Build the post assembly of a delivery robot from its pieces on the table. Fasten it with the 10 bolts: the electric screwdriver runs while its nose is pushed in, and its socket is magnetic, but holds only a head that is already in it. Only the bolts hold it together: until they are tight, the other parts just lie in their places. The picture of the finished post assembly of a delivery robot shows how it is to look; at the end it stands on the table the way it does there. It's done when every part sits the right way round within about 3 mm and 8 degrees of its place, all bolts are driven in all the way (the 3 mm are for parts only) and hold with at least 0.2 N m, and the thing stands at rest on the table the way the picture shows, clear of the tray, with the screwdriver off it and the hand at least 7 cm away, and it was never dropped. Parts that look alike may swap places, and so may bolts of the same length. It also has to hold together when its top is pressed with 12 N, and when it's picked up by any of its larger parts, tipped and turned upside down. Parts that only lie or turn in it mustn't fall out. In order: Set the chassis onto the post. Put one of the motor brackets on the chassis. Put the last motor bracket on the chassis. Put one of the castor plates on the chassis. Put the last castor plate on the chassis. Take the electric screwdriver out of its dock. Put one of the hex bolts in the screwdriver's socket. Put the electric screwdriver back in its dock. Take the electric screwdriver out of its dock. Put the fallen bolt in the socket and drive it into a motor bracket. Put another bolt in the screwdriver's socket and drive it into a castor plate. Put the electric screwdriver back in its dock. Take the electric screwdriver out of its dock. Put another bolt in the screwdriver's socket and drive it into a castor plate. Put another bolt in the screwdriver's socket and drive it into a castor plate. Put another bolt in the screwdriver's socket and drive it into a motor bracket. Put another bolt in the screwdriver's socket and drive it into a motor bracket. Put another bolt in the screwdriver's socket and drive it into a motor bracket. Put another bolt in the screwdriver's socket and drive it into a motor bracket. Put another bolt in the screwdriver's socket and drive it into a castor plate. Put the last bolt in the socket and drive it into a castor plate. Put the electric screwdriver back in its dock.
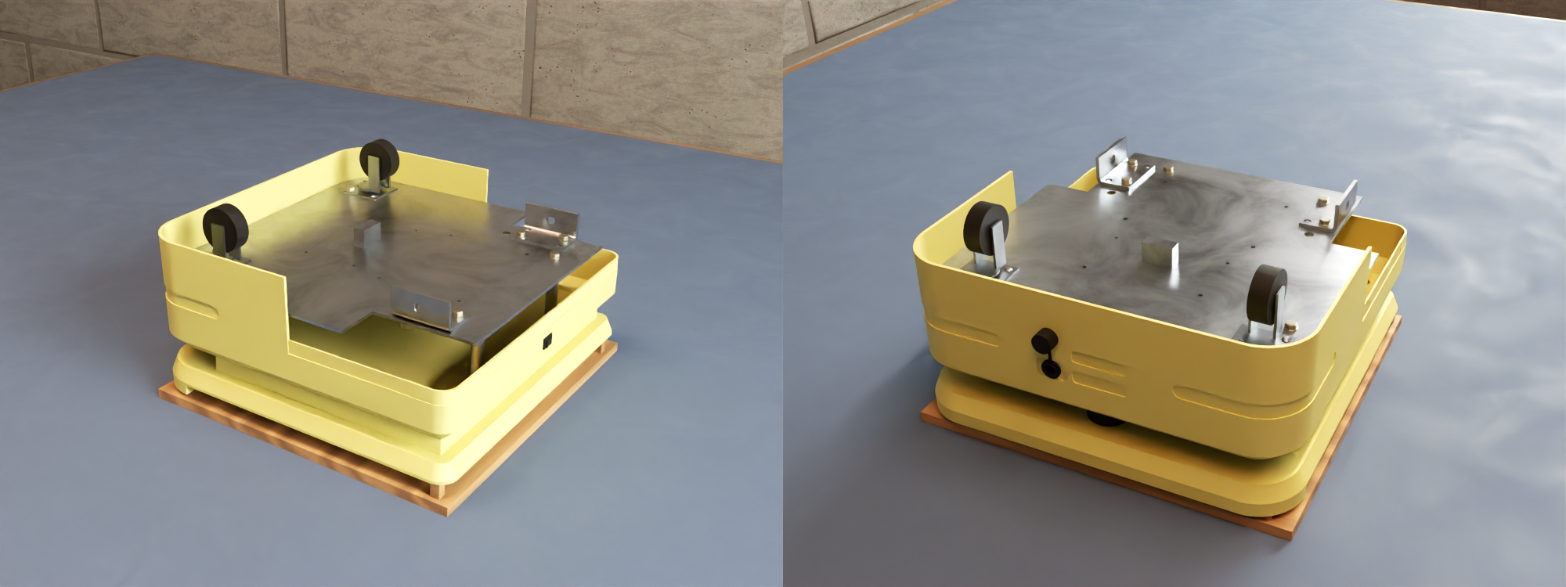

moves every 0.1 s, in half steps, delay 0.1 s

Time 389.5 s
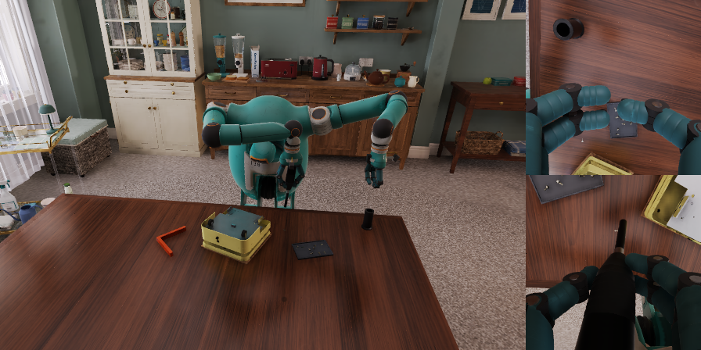C527 R529672561499600500400499501022t500480645i512518646m488520646e455617555 L609664545500600500507500400005t500512629i512489631m488490630e642599611

L500500500
hold
hold
Rt500531483
hold
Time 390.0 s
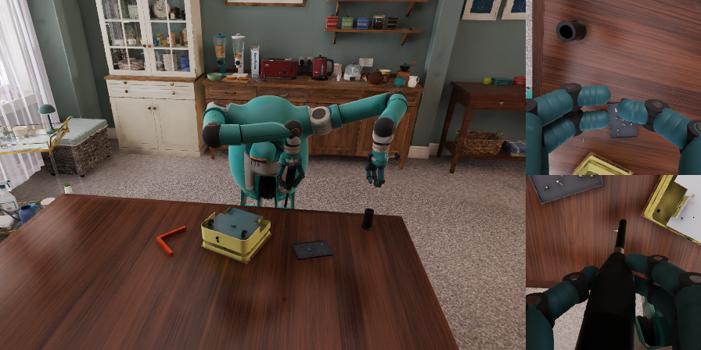C527 R529672561499600500400499501022t500480645i512518646m488520646e455617555 L610663545500600500507500400005t500512629i512489631m488490630e642599612

hold
Rt500530484m500471486
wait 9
Rm500471485
hold
hold
hold
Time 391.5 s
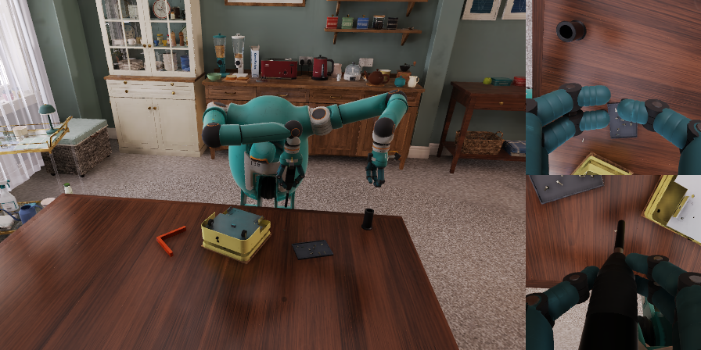C527 R529672561499600500400499501022t500480645i512519646m488520646e455617555 L610663545500600500507500400005t500512629i512489631m488490630e642599612

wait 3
R499498498
R498498496502504499500
R498498492505512496500
R499498485505518493500
R497498479507522492500
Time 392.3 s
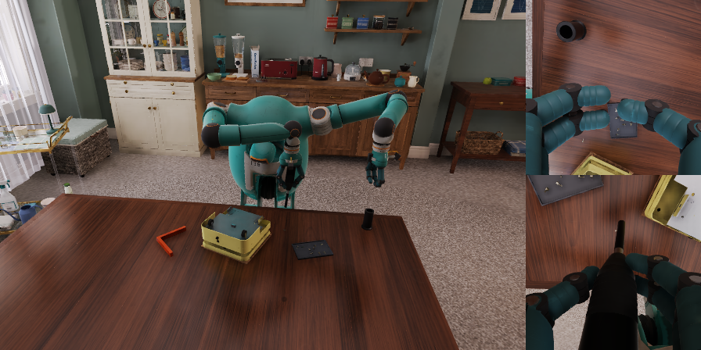C527 R528672559501600502400501507022t500480645i512519646m488520646e453618555 L610663545500600500507500400005t500512629i512489631m488490630e642599612

R497498479507524492500
R499498480506524490500
R499498480506524490500
R497498479507524492500
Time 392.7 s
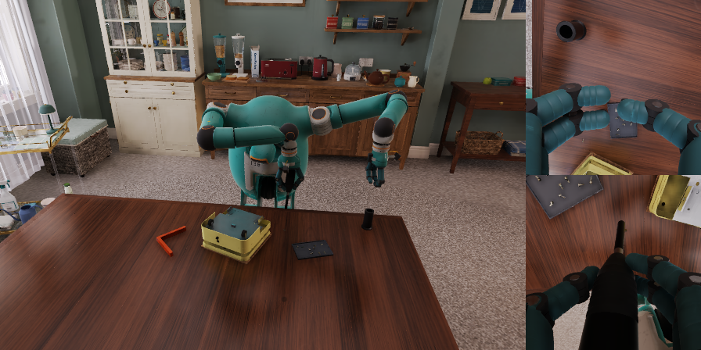C527 R528672555507600506403506523022t500480645i512519646m488520646e450620555 L610663545500600500507500400005t500512629i512489631m488490630e642599612

R497498479507524492500
R497498479507524492500
R497498479506524490500
R497498479506524490500
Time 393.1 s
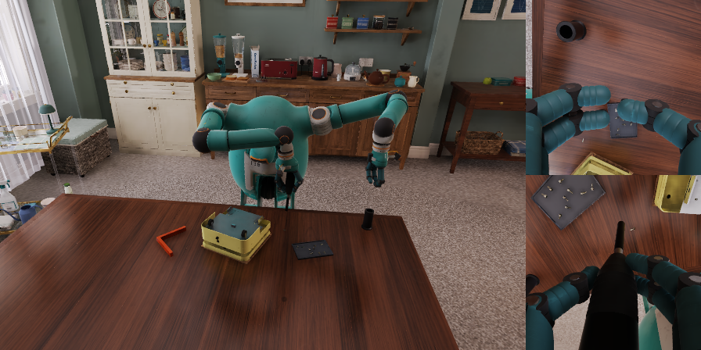C527 R528672551515598509409510541022t500480645i512519646m488520646e445622555 L610663545500600500507500400005t500512629i512489631m488490630e642599612

R497500479507524492500
R497498479507524492500
R497500479506524490500
R497500479506526490500m500470485
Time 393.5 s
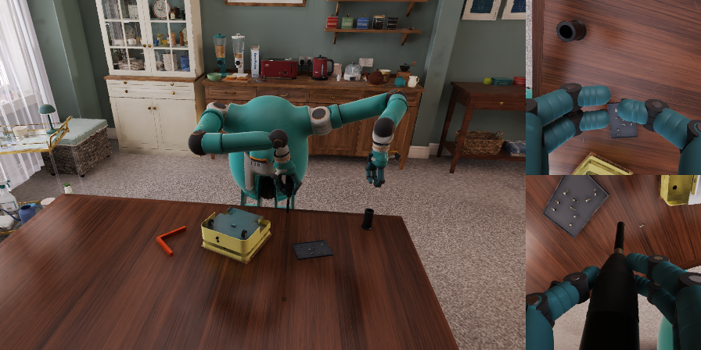C527 R527672546523597511419513557022t500480645i512519646m488521646e441625555 L610663545500600500507500400005t500512629i512489631m488490630e642599612

R497500479507524492500t500529485
R497498479509524491500i500479492
R498498481507524492500
R498498483505522493500
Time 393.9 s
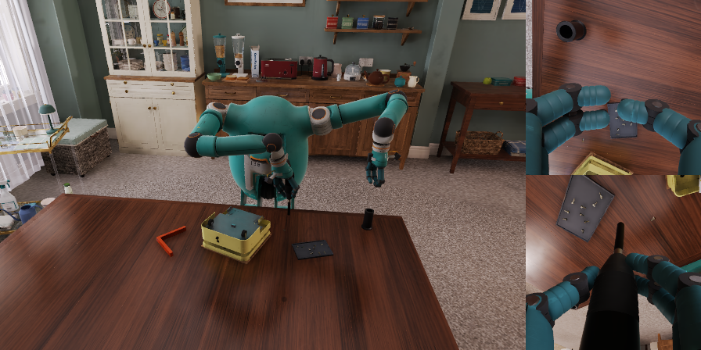C527 R527672542532594511432514572022t500480645i512519646m488520646e437628556 L610663545500600500507500400005t500512629i512489631m488490630e642599612

R498500487504516494500
R498500492503510496500
hold
hold
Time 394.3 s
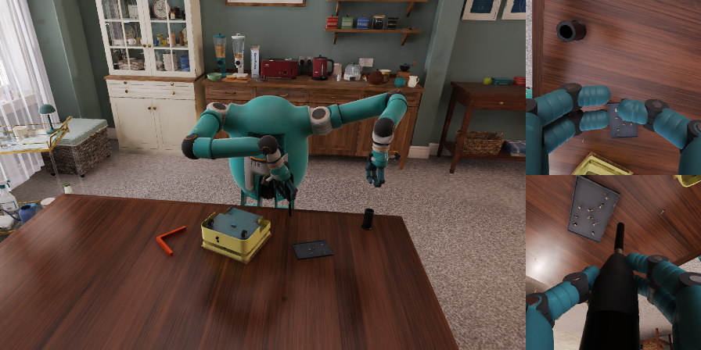C527 R527672539537592510443514581022t500481645i512519646m488520646e435629556 L610663545500600500507500400005t500512629i512489631m488490630e642599612

hold
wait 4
B499502500
B497505500
B494510500
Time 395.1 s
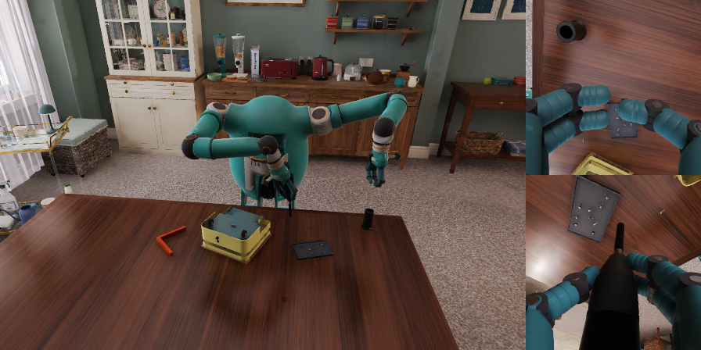C527 R527672539537592510443514581022t500481645i512519646m488520646e435629556 L610663545500600500507500400005t500512629i512489631m488490630e642599612

B491515500
B488519500
R503498501500500500500 B486523500
R501498502 B484527500
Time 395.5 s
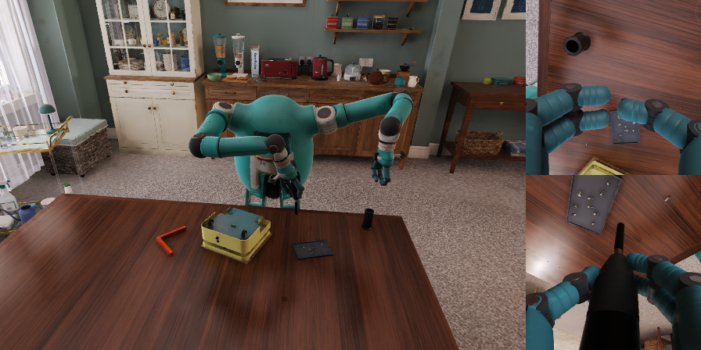C527 R535672543537592510443514581022t500481645i512519646m488520646e441629559 L617663548500600500507500400005t500512629i512489631m488490630e649599615

B482530500
B481532500
B480534500
B479536500
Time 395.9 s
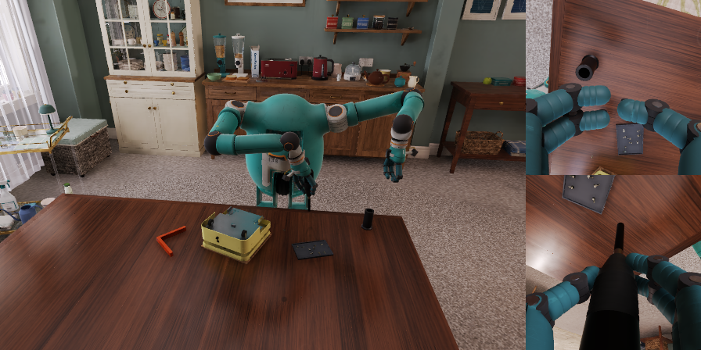C527 R549672550537592510443514581022t500481645i512519646m488520646e455630566 L632663555500600500507500400005t500512629i512489631m488490630e662599621

B478537500
B477537500
B478536500
B479535500
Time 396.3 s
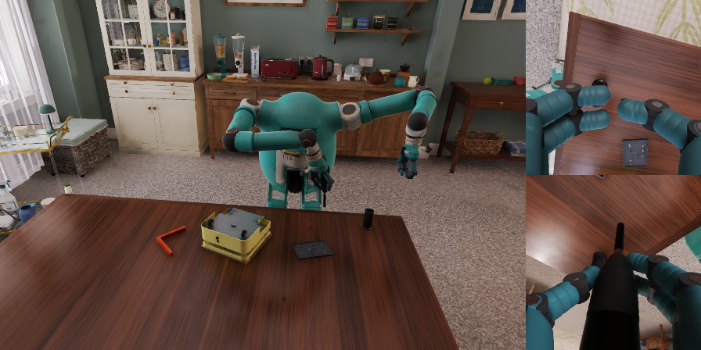C527 R566672558537592510443514581022t500481645i512519646m488520646e472629574 L649663563500600500507500400005t500512629i512489631m488490630e679599629

B480533500
R499498498 B482530500
B484528500
B485525500
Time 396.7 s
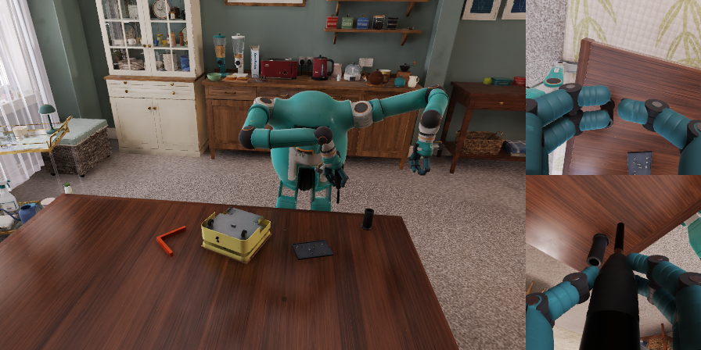C527 R581672565537592510443514581022t500481645i512519646m488520646e487629581 L664663571500600500507500400005t500512629i512489631m488490630e695599637

B487521500
B490517500
B493512500
B496507500
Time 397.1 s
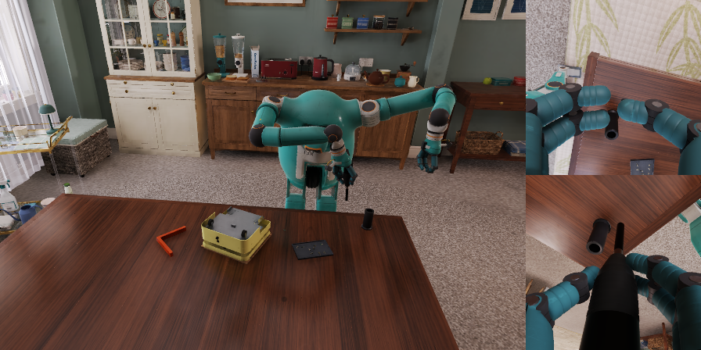C527 R591672569537592510443514581022t500481645i512519646m488520646e498629586 L674663575500600500507500400005t500512629i512489631m488490630e705599642

B498503500
B499504500
B500511500
B499519500
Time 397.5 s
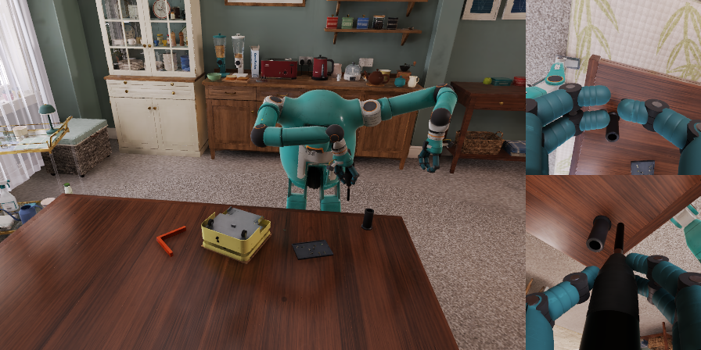C527 R592672570538592510443514581022t500481645i512519646m488520646e500629587 L675663576500600500507500400005t500512629i512489631m488490630e708599643

B498525500
B498529500
L501500502 B498532499
B498532499
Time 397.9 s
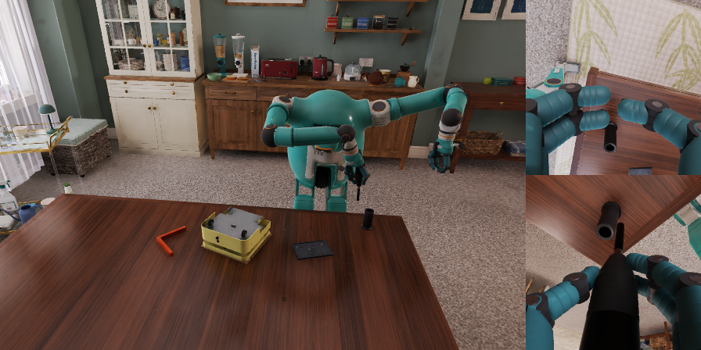C527 R604672569537592510443514581022t500481645i512519646m488520646e510629587 L687663575500600500507500400005t500512629i512489631m488490630e718599642

B498529500
B499525500
B499520500
B499513500
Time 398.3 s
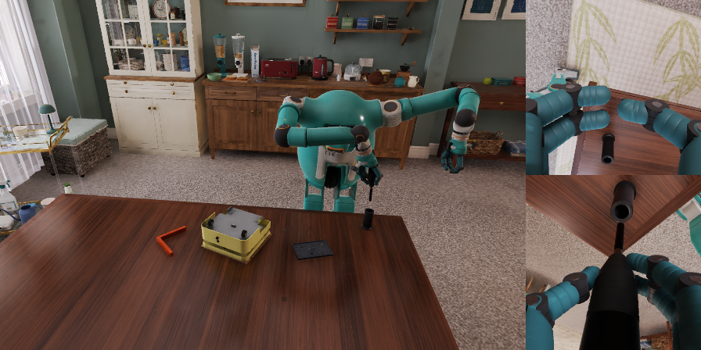C527 R617672569537592510443514581022t500481645i512519646m488520646e523629586 L700663574500600500507500400005t500512629i512489631m488490630e731599642

hold
hold
hold
hold
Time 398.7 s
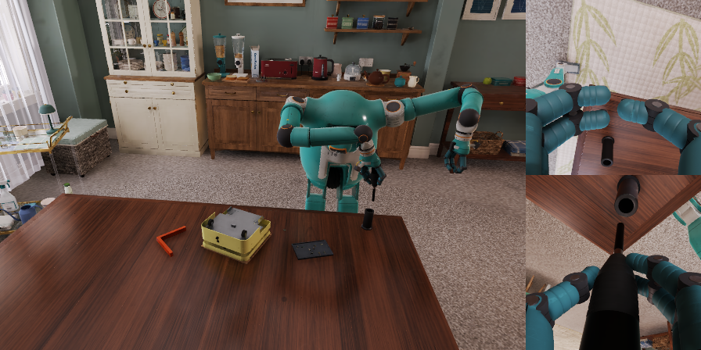C527 R619672569537592510443514581022t500481645i512519646m488520646e527629586 L701663574500600500507500400005t500512629i512489631m488490630e734599641

hold
hold
hold
hold
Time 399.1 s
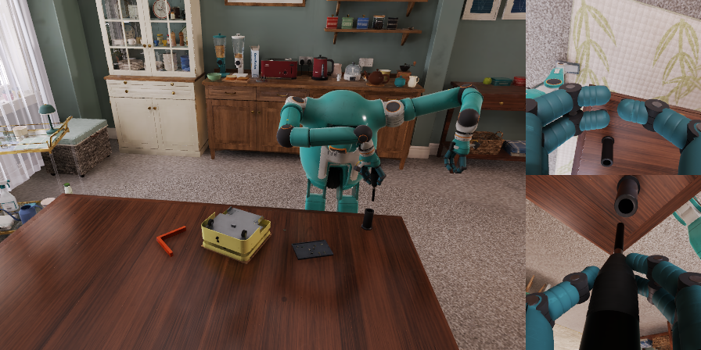C527 R619672569537592510443514581022t500481645i512519646m488520646e526629586 L701663574500600500507500400005t500512629i512489631m488490630e734599641

Ri500478492
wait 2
E492490
E475464
E454433
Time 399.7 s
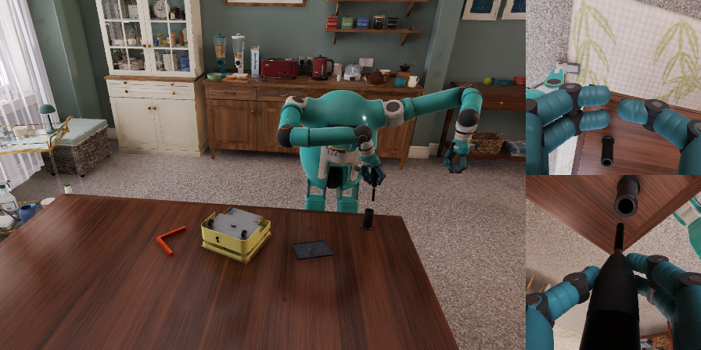C527 R619672569537592510443514581022t500480645i512519647m488520646e526629586 L701663574500600500507500400005t500512629i512489631m488490630e734599641

E439411
E437410
E452431
hold
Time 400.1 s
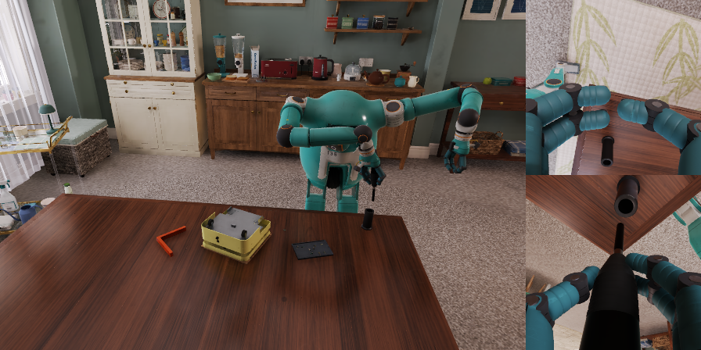C527 R619672569537592510443514581022t500480645i512519647m488520646e526629586 L701663574500600500507500400005t500512629i512489631m488490630e734599641

hold
hold
hold
hold
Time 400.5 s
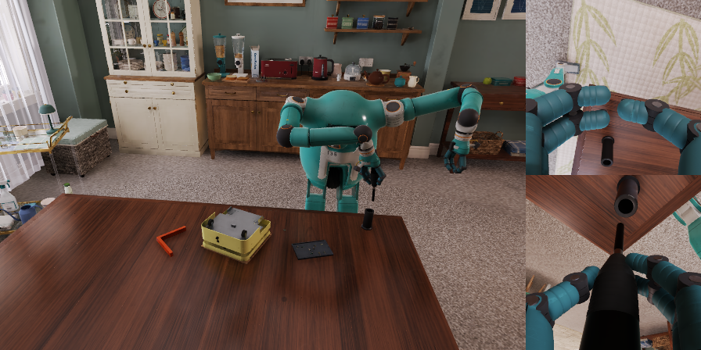C527 R619672569537592510443514581022t500480645i512519647m488520646e526629586 L701663574500600500507500400005t500512629i512489631m488490630e734599641

hold
hold
Rt500528486
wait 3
E512506
E537519
E570535
E602551
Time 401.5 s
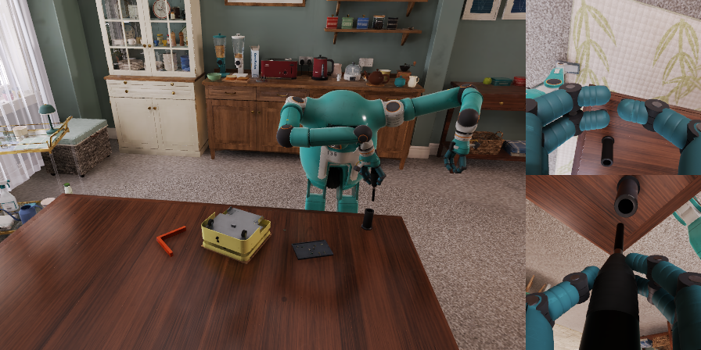C527 R619672569537592510443514581022t500480645i512519647m488520646e526629586 L701663574500600500507500400005t500512629i512489631m488490630e734599641

E626563
Ri500478491 E639570
E639570
E626564
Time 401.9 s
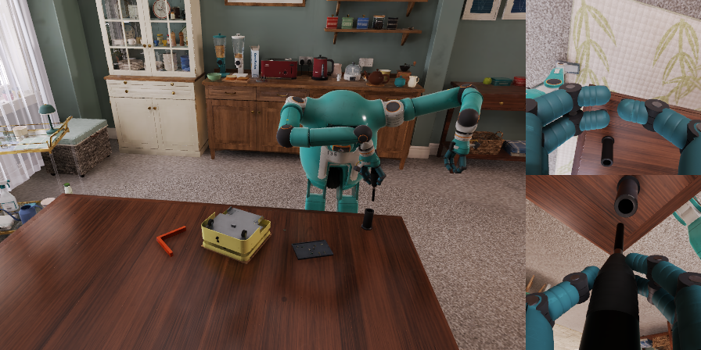C527 R619672569537592510443514581022t500480645i512519647m488520646e526629586 L701663574500600500507500400005t500512629i512489631m488490630e734599641

E601551
E567534
hold
hold
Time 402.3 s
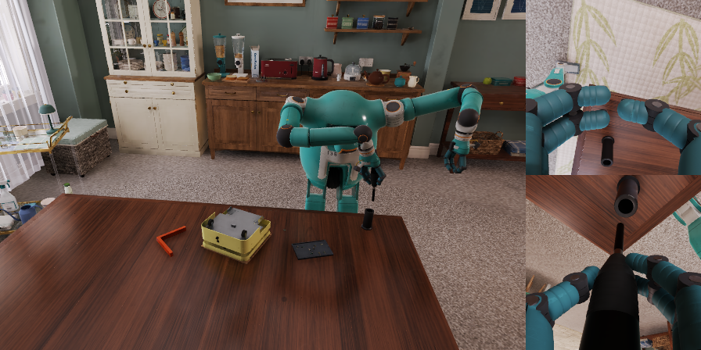C527 R619672569537592510443514581022t500480645i512519647m488520646e526629586 L701663574500600500507500400005t500512629i512489631m488490630e734599641

hold
hold
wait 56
R500500500
R500504500499500502500
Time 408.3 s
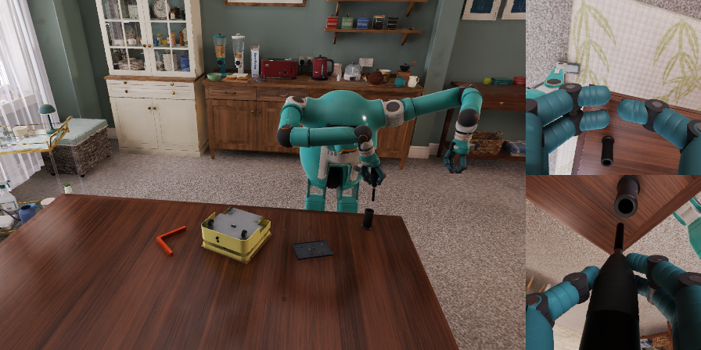C527 R619672569537592510443514581022t500480645i512519647m488520646e526629586 L701663574500600500507500400005t500512629i512489631m488490630e734599641

R500510500501500504500
R500518500500500506500
R500526500500500508500
R500528500501500509500
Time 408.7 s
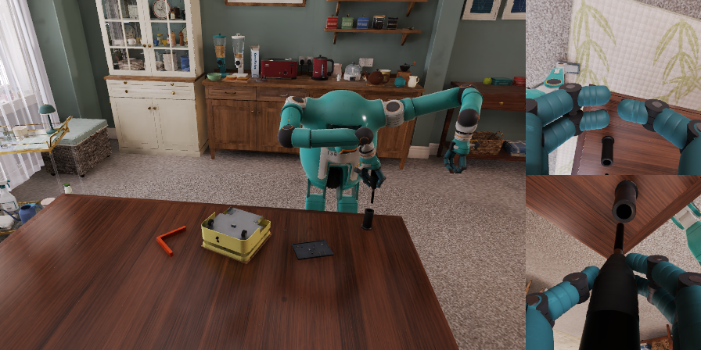C527 R619677569533594510443512581022t500480645i512519647m488520646e528630586 L701663574500600500507500400005t500512629i512489631m488490630e734599641

R500526500500500506500
R500522500499500504500
R500516500
R500512500t500528487
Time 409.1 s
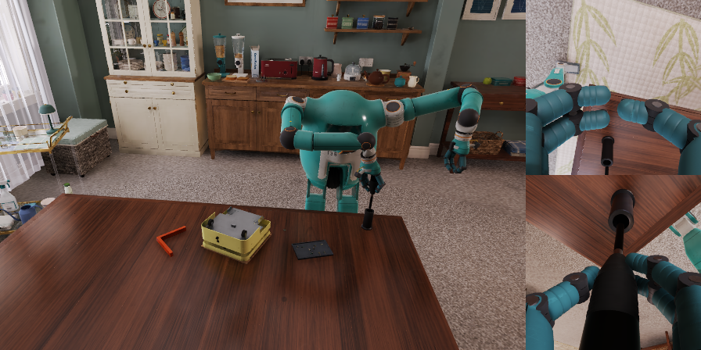C527 R619682569530595510442510581022t500480645i512519647m488520646e530632586 L701663574500600500507500400005t500512629i512489631m488490630e734599641

R500508500
hold
Rt500528486
hold
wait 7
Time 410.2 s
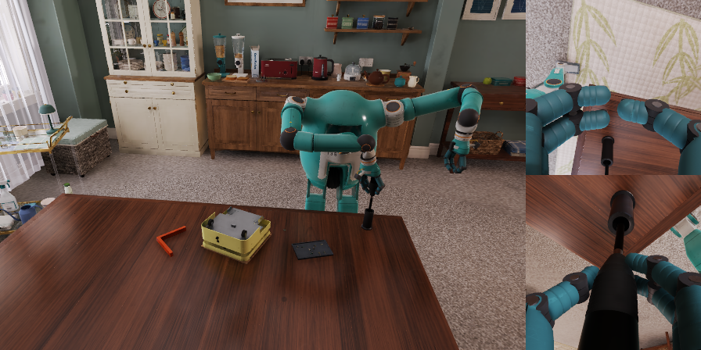C527 R619683569530595510442510581022t500480645i512518646m488520646e530633586 L701663574500600500507500400005t500512629i512489631m488490630e734599641

R499502502
R499506502
R499508502501500498500
R500508500i500478490
R498508499
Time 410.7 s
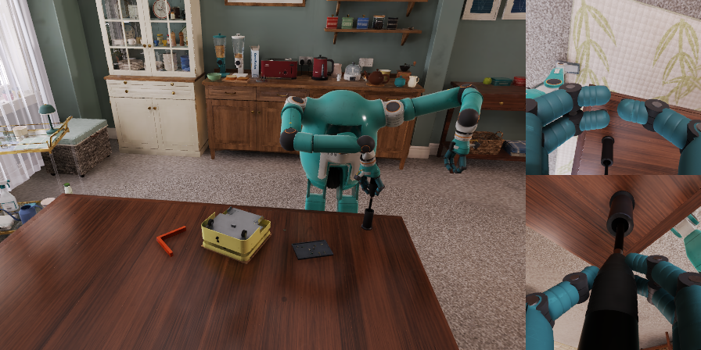C527 R619685569530595510442510581022t500480645i512518646m488520646e530634586 L701663574500600500507500400005t500512629i512489631m488490630e734599641

R500508500
R500508500i500478491
R500510500
R499510502
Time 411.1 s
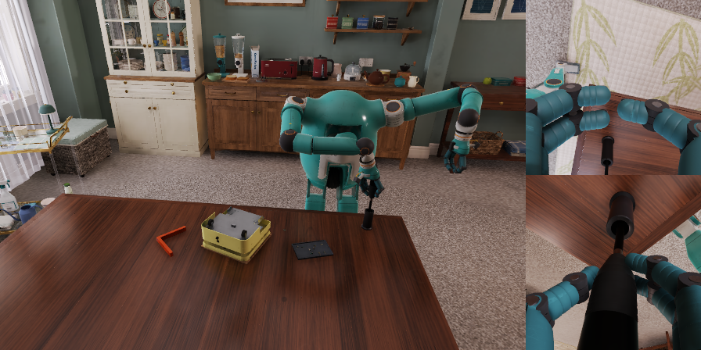C527 R618687569531595510442510581022t500480645i512518646m488520646e530635586 L701663574500600500507500400005t500512629i512489631m488490630e734599641

R499510502
R500510500
R499510497
R498508499
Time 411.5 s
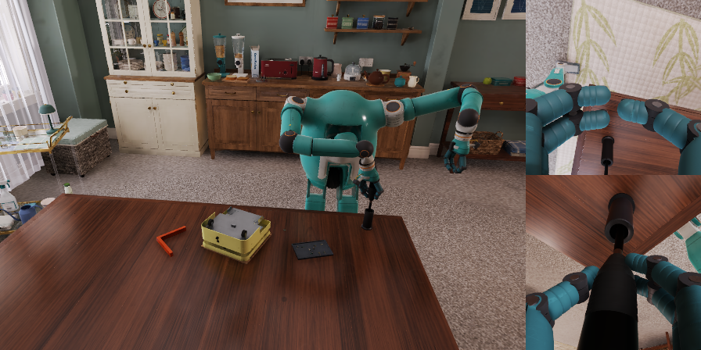C527 R618690569531595510442510581022t500480645i512518646m488520646e530636586 L701663574500600500507500400005t500512629i512489631m488490630e734599641

R500508500
R500508500
R500508500
R502508501
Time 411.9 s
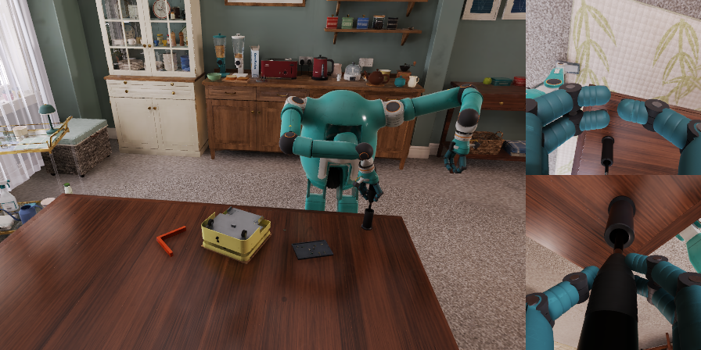C527 R618692569531595510442510581022t500480645i512518646m488520646e530638587 L701663574500600500507500400005t500512629i512489631m488490630e734599641

R502508501
R500508500
R500508500
R500510500
